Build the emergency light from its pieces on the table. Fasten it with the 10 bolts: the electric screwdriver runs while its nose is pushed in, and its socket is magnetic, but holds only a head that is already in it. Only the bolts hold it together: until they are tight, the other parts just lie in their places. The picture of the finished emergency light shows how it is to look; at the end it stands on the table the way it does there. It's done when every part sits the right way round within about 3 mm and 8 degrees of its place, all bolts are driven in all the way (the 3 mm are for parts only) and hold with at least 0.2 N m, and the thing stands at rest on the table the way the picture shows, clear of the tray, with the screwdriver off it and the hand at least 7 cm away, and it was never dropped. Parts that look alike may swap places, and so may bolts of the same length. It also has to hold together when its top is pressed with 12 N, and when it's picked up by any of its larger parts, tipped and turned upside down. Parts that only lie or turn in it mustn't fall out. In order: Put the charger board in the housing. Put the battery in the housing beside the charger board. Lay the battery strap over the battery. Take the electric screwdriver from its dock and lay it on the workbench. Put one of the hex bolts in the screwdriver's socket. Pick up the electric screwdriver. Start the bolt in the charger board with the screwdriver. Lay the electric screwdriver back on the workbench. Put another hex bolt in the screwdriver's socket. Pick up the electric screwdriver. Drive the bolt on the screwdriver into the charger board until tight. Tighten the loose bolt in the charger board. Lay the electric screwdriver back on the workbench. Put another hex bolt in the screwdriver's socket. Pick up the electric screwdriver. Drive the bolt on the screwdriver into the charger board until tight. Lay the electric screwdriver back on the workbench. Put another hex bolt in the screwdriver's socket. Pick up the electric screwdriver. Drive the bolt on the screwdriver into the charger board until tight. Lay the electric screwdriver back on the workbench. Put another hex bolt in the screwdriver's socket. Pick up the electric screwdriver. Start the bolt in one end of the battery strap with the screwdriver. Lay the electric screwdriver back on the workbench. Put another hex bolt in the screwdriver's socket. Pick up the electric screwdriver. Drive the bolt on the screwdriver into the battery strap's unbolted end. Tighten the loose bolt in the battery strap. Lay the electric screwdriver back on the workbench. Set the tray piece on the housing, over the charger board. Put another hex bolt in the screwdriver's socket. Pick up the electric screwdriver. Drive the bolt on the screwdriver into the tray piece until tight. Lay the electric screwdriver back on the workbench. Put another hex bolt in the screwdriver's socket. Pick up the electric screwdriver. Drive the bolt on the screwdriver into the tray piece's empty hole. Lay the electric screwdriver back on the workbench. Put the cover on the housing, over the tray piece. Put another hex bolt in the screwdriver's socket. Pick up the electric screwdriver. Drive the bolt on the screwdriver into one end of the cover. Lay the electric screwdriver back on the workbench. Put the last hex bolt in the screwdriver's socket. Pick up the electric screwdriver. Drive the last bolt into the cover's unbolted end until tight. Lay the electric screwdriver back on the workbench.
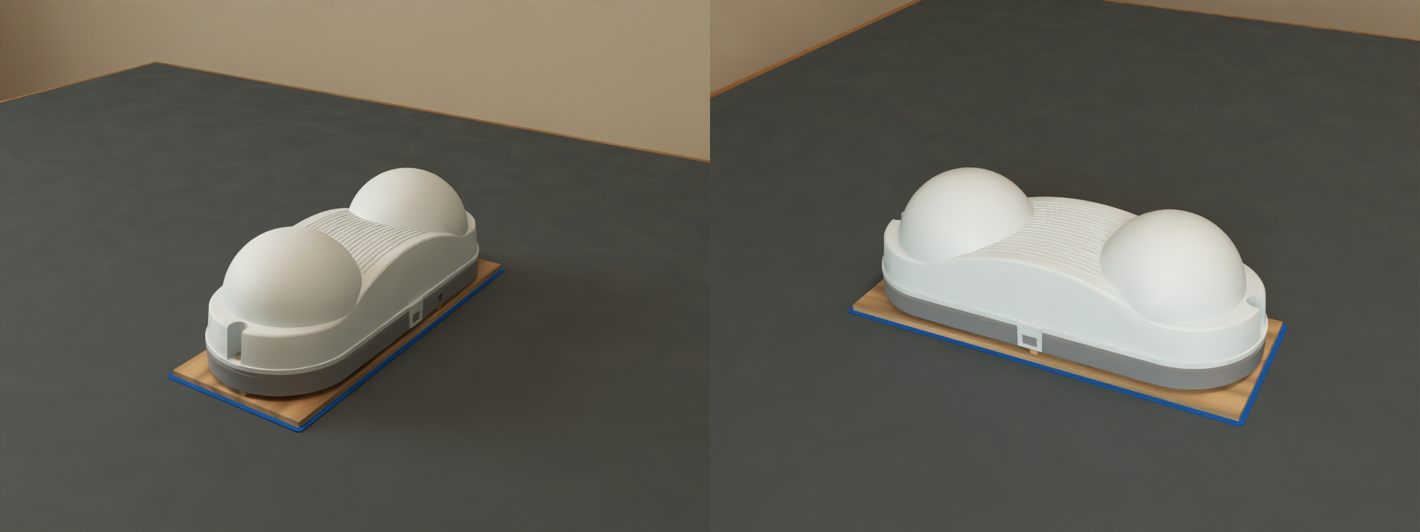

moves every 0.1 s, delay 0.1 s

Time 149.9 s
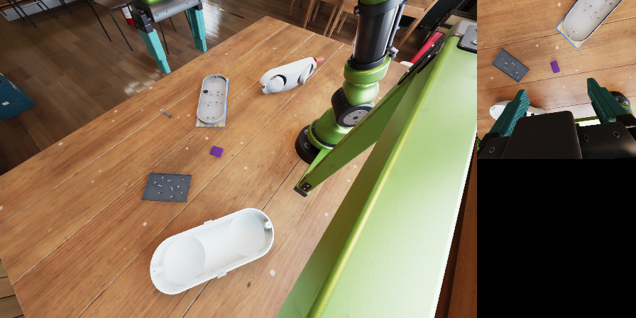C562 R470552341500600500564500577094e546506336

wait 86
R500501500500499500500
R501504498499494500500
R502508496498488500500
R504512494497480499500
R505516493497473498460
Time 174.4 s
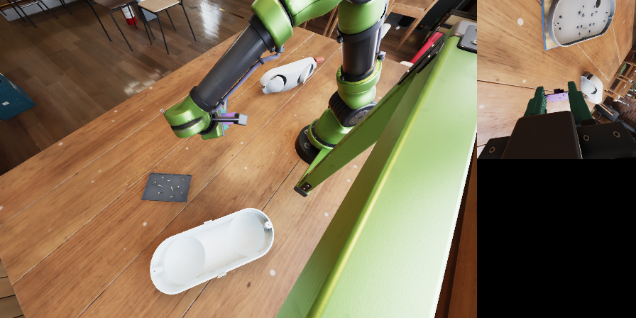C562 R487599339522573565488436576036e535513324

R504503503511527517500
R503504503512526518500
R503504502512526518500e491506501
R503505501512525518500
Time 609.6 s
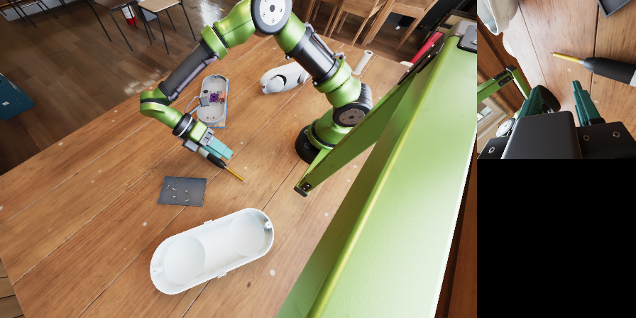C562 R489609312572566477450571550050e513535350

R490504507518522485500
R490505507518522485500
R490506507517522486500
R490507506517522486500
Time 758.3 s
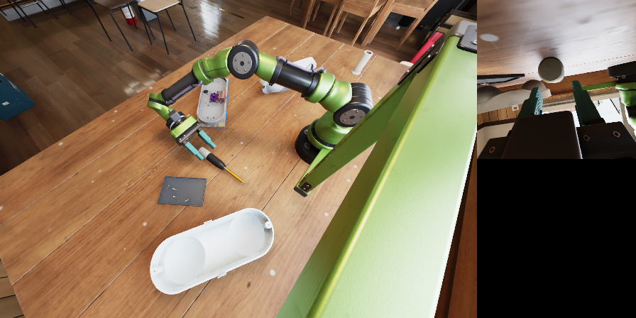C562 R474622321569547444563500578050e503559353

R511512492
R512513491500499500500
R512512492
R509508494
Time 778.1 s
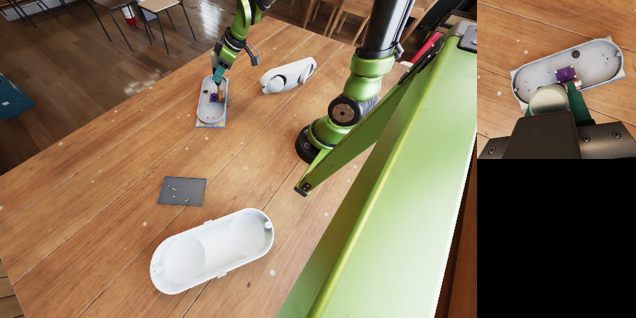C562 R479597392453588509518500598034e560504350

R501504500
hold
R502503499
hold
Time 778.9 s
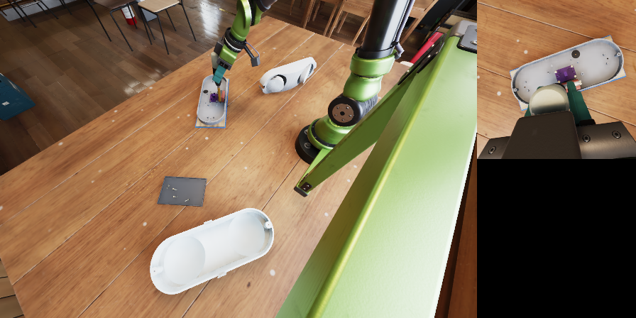C562 R479598392453588509518500598034e560504350

R501504499
hold
hold
R501504499
hold
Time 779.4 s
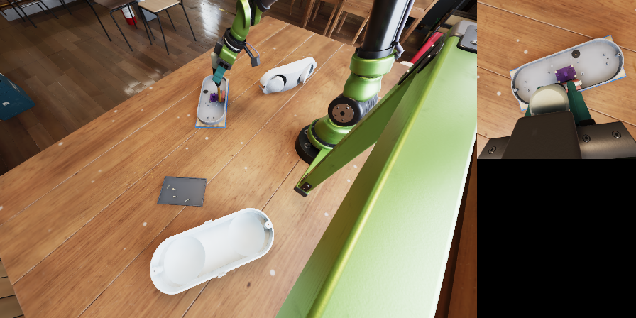C562 R479598392453588509518500598034e560504350

hold
hold
hold
hold
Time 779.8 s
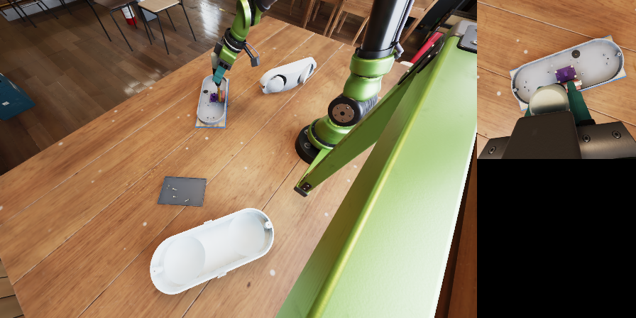C562 R479598392453588509518500598034e560504351

hold
R502504499
hold
hold
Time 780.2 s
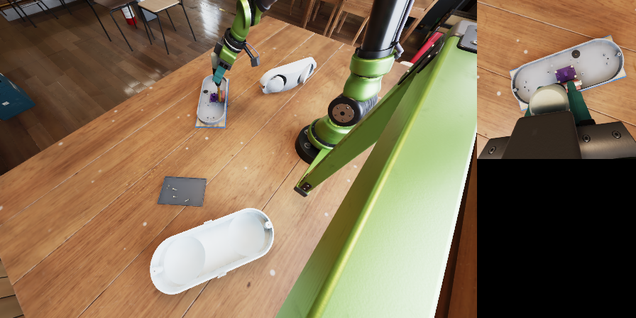C562 R479598392453588509518500598034e560504350

hold
hold
R502504500
hold
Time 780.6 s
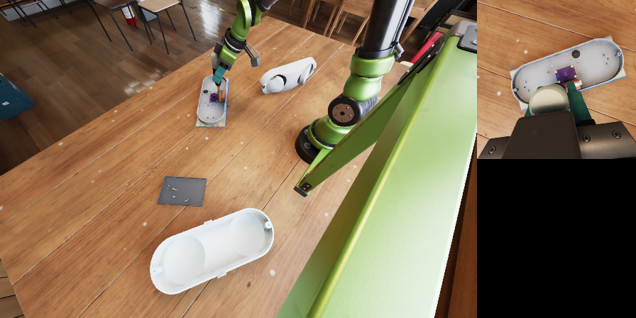C562 R479598392453588509518500598034e560504350

hold
hold
hold
hold
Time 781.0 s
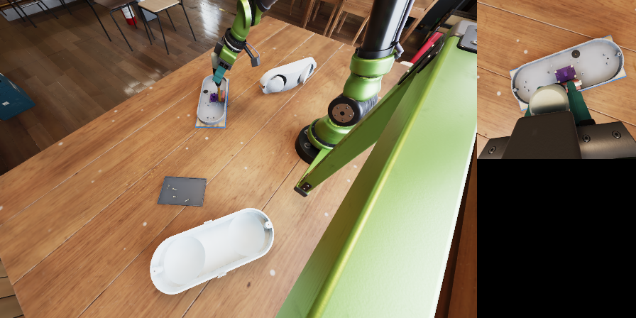C562 R479598392453588508518500598034e560504351

hold
hold
hold
hold
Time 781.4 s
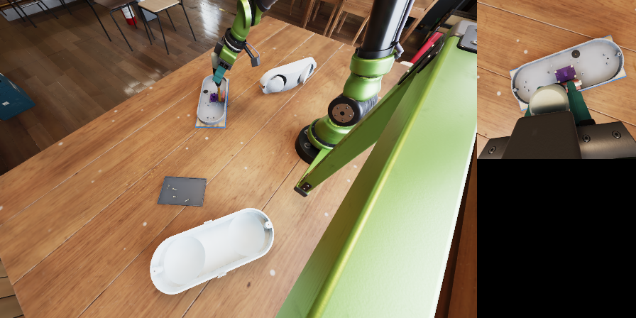C562 R479598392453588508518500598034e560504351

hold
R501502499
R501501500
R502500500
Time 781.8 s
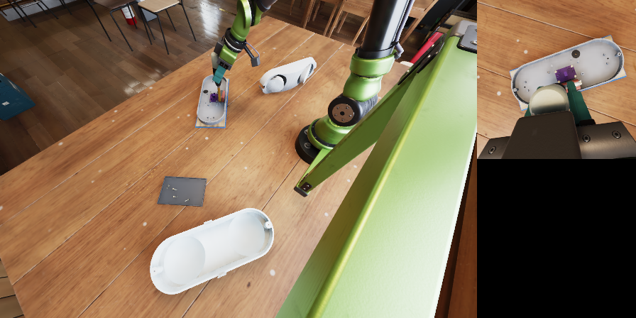C562 R479598392453588508518500598034e560504351

R502500500
hold
R501501500
R501502500
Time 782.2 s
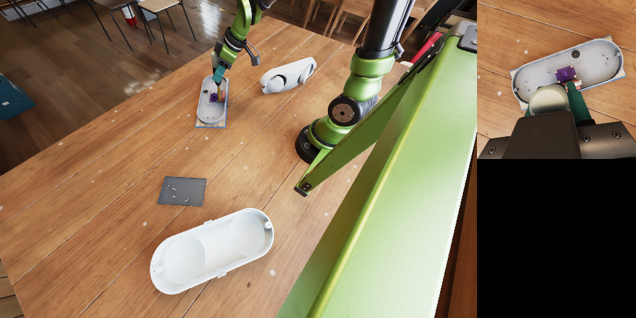C562 R479597392453588508518500598034e560504350

R502503500500500499500
hold
R501503500
hold
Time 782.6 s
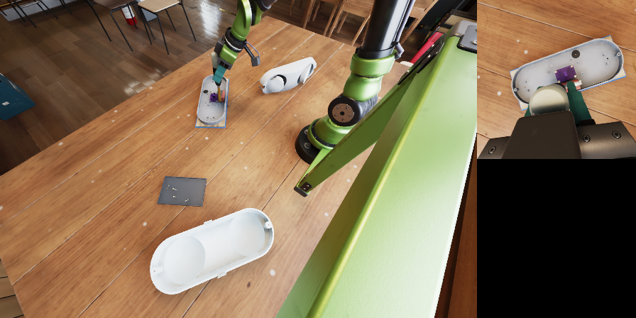C562 R479598392453588508518500598034e560504350

hold
R501503500
hold
hold
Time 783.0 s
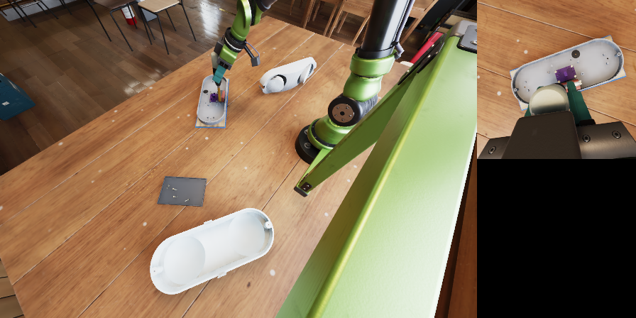C562 R479598392453588508518500598034e560504350

R501503500
hold
R501504500
hold
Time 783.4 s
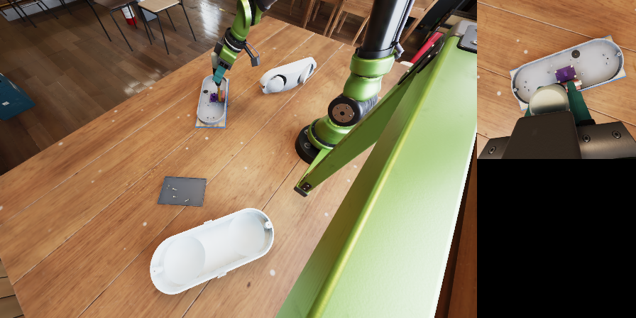C562 R479598392453588508518500598034e560504351

hold
hold
hold
hold
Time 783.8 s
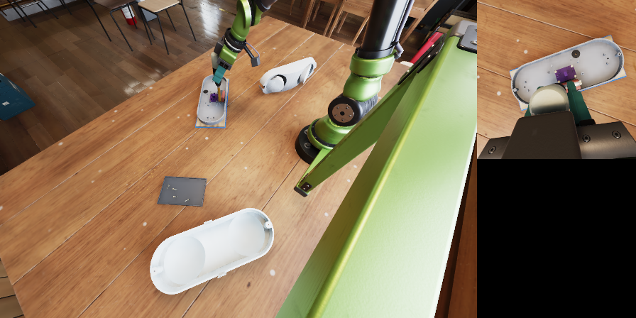C562 R479598392453588508518500598034e560504351

R501504500
hold
hold
hold
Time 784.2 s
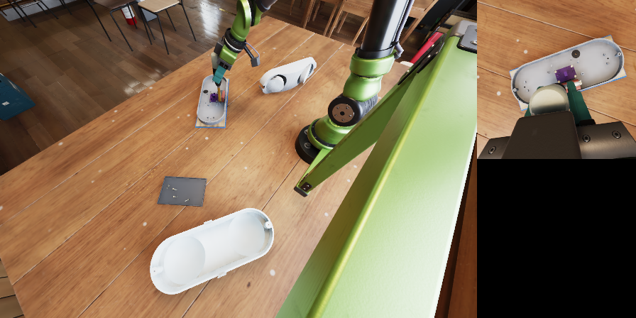C562 R479598392453588508518500598034e560504351

R501504500
hold
hold
hold
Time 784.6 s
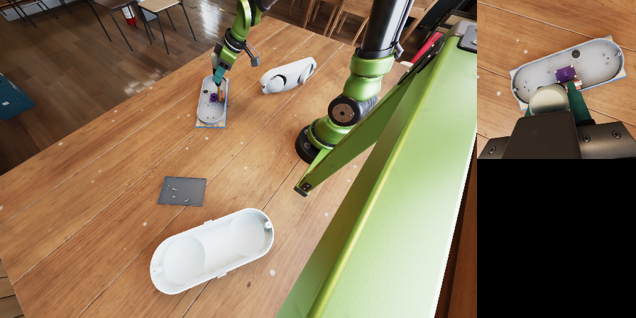C562 R479598392453588508518500598034e560504351

R501503501
hold
hold
R501503500
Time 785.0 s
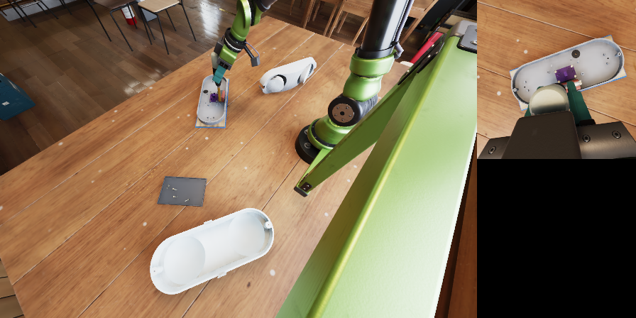C562 R479598392453588508518500598034e559504351

hold
hold
hold
hold
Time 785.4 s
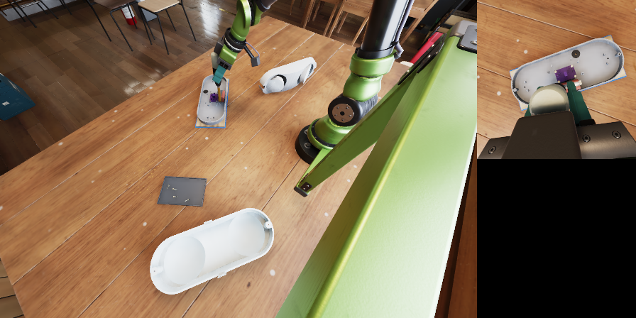C562 R479598392453588508518500598034e560504351

hold
hold
hold
R501501500
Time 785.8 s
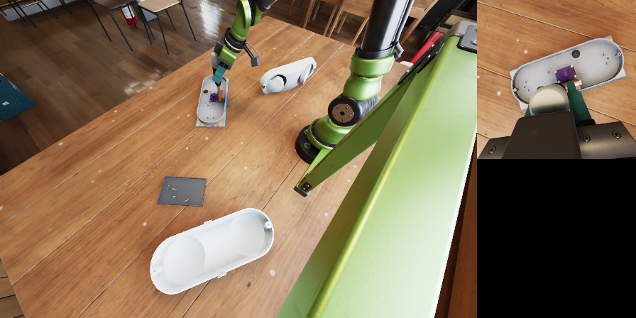C562 R479598392453588508518500598034e560504351

R501500500
R501500500
hold
R501502500
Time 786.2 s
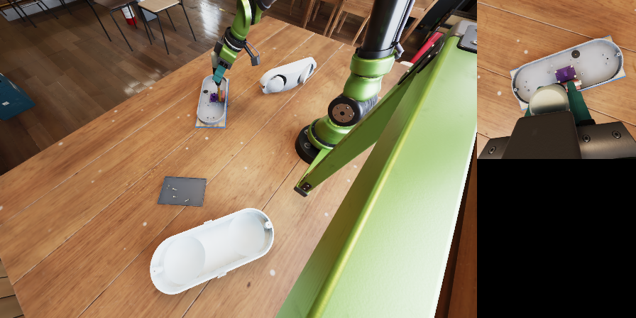C562 R479597392453588508518500598034e560504350

R501503500
hold
R501503500
hold
hold
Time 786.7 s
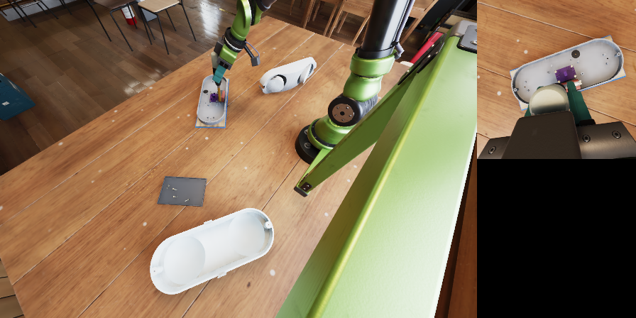C562 R479598392453588508518500598034e560504350

hold
R500503500
hold
hold
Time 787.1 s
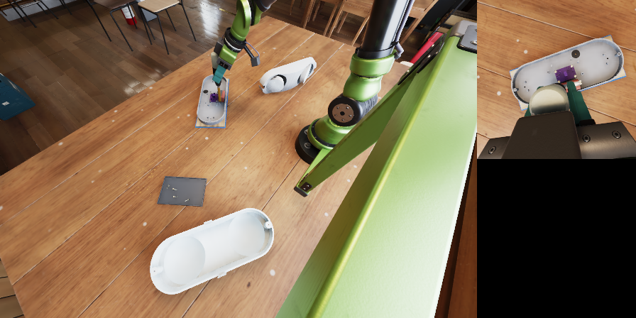C562 R479598392453588508518500598034e560504351

R501503500
hold
hold
R501504499
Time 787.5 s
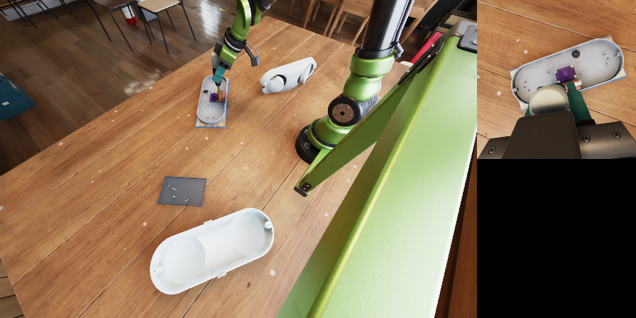C562 R479598392453588508518500598034e560504351

hold
hold
R500504500
hold
